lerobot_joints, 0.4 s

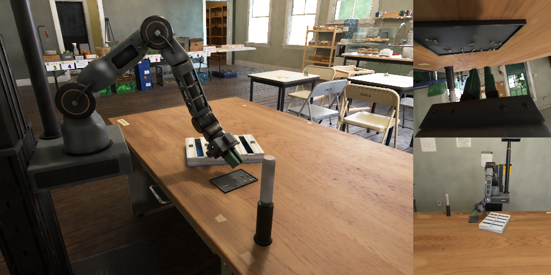R joints 8 48 113 -107 42 -23, 523 -184 73, 35 -68 -64, 90 44 2, 13. Torso joints 510. Base. Camera 103 -921 514, 36 85 -38, 92 -39 -2
{"j1.pos": 7.9, "j2.pos": 47.6, "j3.pos": 112.8, "j4.pos": -107.2, "j5.pos": 41.6, "j6.pos": -23.4, "grip.pos": 13, "t1.pos": 510.1, "forward.pos": 0.0, "left.pos": 0.0, "turn_left.pos": 0.0}

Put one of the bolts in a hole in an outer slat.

{"j1.pos": 12.3, "j2.pos": 55.2, "j3.pos": 105.9, "j4.pos": -116.6, "j5.pos": 42.5, "j6.pos": -21.5, "grip.pos": 13, "t1.pos": 510.2, "forward.pos": 0.2, "left.pos": 0.0, "turn_left.pos": 0.0}
